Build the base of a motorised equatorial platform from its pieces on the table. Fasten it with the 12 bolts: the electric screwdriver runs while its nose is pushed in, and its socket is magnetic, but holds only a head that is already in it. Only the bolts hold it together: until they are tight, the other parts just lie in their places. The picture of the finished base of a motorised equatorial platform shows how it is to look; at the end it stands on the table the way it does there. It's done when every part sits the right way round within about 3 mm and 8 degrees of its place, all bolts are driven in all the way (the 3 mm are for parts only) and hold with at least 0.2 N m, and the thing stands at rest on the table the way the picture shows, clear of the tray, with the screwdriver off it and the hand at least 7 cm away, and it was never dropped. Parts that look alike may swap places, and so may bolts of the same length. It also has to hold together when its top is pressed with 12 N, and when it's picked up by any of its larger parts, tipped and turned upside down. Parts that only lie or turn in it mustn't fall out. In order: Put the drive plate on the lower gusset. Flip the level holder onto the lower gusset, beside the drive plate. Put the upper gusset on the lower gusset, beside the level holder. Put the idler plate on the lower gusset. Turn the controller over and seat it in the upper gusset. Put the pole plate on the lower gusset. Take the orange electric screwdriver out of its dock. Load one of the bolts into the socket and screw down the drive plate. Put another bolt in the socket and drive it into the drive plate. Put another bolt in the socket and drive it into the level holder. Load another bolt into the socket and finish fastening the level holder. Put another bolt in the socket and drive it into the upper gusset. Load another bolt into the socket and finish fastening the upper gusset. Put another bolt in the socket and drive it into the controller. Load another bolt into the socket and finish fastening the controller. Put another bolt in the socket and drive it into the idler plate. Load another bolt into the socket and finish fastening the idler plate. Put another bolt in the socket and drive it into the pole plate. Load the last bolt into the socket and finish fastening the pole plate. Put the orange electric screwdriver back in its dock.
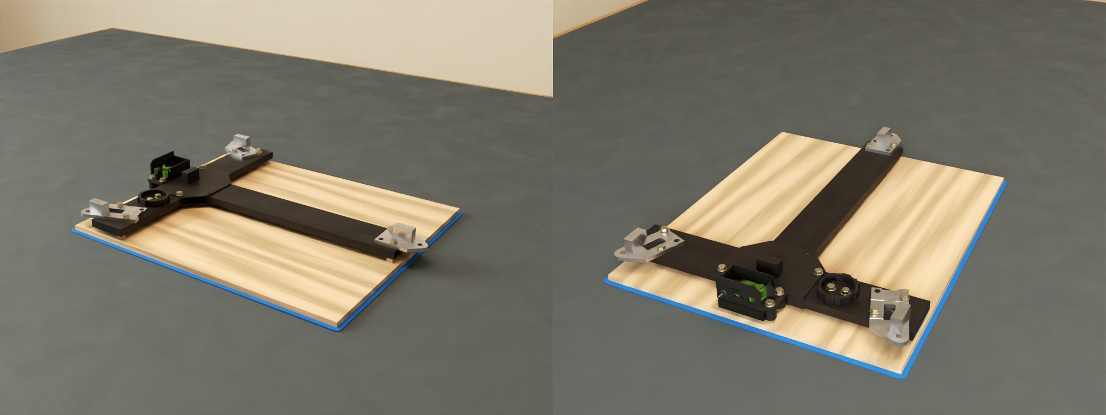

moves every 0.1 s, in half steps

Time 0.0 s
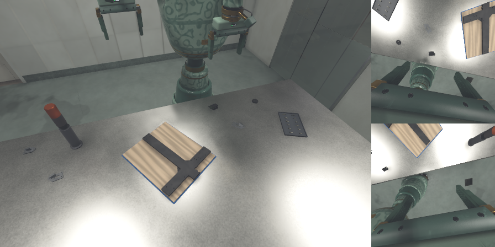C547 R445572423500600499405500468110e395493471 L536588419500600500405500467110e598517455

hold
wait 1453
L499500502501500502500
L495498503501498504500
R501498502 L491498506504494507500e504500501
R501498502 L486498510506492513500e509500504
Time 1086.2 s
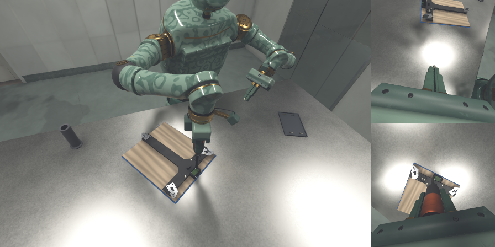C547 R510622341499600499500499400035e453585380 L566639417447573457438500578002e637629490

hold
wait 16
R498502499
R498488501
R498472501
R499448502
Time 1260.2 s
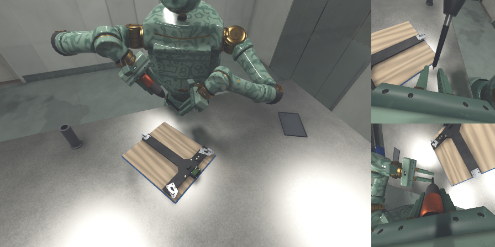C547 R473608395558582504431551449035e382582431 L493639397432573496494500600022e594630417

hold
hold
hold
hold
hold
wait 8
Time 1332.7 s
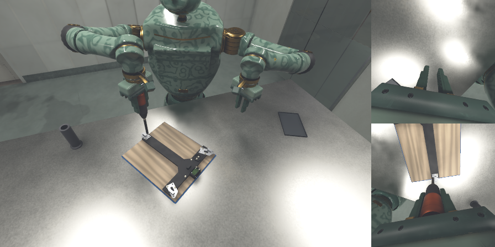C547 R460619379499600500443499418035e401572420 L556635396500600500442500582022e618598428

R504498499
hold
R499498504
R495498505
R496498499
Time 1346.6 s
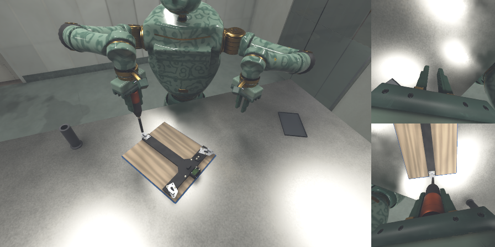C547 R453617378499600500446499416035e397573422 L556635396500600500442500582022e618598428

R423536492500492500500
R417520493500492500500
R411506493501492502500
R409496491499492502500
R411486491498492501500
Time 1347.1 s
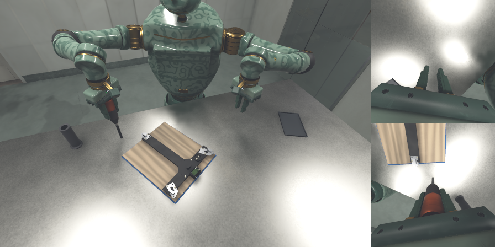C547 R430623376499600499453499412035e384580430 L555635396500600500442500582022e618598428

R413470490500492500500
R421452490500490500500
R437436490500490500500
R452422490501492502500
R464414491499492502500
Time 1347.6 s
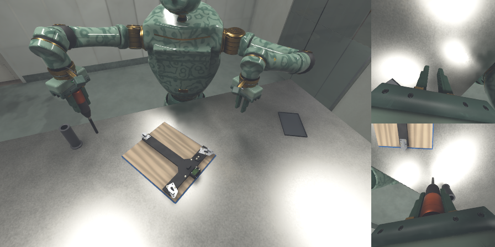C547 R409609373500600500460500408035e380576435 L555635396500600500442500582022e618598428

R467412494498492501500
R462418498500494500500e522446506
R456434497501496502500
R449458497499496502500
R445482496
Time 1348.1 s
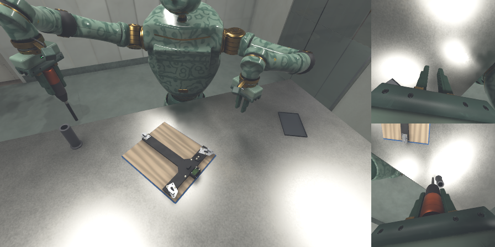C547 R398591371499600500466500406035e385565436 L556635396500600500442500582022e618598428

R445496494e501496502
R450502493
R460500496
R470500498
R487498499
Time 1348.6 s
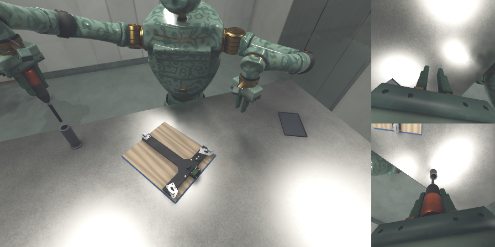C547 R385592369499600500466499406035e385566435 L555635396500600500442500582022e618598428

hold
hold
hold
hold
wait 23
R501502502
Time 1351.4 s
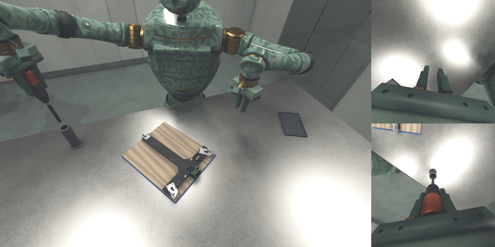C547 R385592369499600500466499406035e385566435 L555635396500600500442500582022e618598428

R502512499
R502522499
R502530501
R502536501
R502544499
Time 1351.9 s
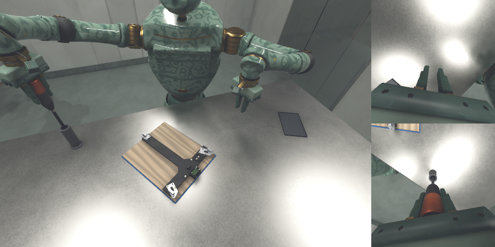C547 R385601369499600500466499406035e382570436 L555635396500600500442500582022e618598428

R502552499
R501554502
R501554504e482526509
R501554502
R501548502
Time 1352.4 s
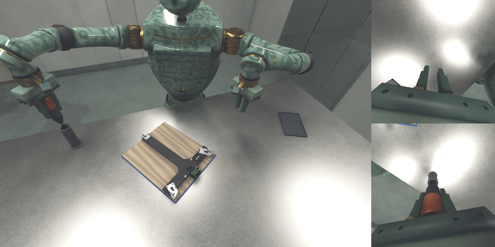C547 R386617369499600500466499406035e377579438 L555635396500600500442500582022e618598428

R501538502
R501522502
R499506502
R501498502
hold
hold
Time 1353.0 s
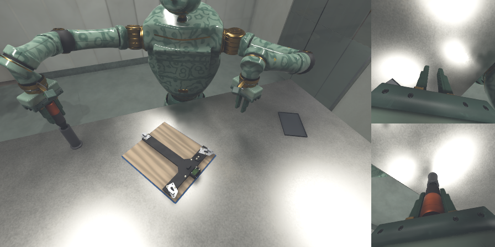C547 R385622369499600500466499406035e375582438 L555635396500600500442500582022e618598428

hold
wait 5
R501500502
R501504502
R501506502
R501506502
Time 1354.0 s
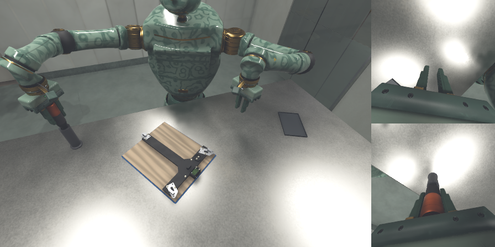C547 R385623369499600500466499406035e375583438 L555635396500600500442500582022e618598428

R501506502
R501506502
R501506502
R500504500
hold
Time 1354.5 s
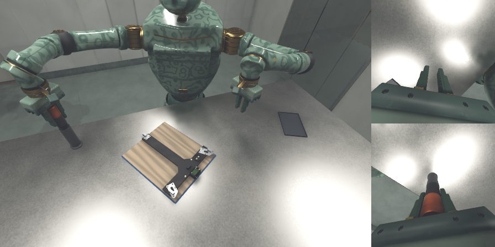C547 R385625369498600500466499406035e375584438 L555635396500600500442500582022e618598428

R502496501
hold
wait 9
R502496501500500500525
hold
hold
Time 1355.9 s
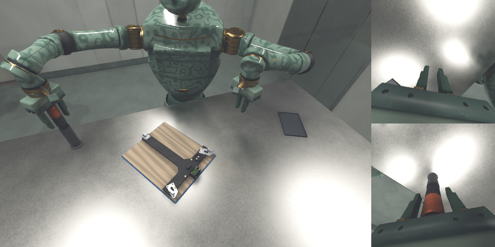C547 R386625369498600500466499406060e375584438 L556635396500600500442500582022e618598428

hold
R500500500
hold
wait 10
R501492502
R501476502
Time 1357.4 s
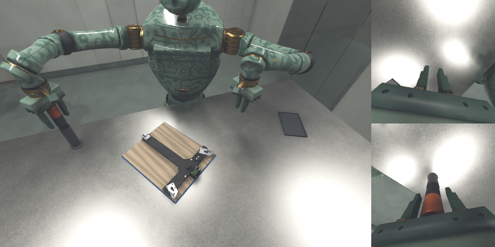C547 R385625369498600500466499406060e375584438 L555635396500600500442500582022e618598428

R500456500
R500436500
R500422500
R500420500
R494424508
